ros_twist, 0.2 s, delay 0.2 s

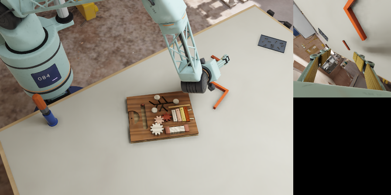R 545 739 110, -38 78 -49, -52 -62 -58, 101. Base. Camera 1094 -7 1103, -47 29 -83, 54 84 -1

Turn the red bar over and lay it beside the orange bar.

twist: {linear: {x: -0.037, y: 0.056, z: -0.020}, angular: {x: -0.09, y: 0.53, z: -0.47}}
gripper: {position: 0.101}
cmd_vel: {linear: {x: 0.000, y: 0.000}, angular: {z: 0.00}}
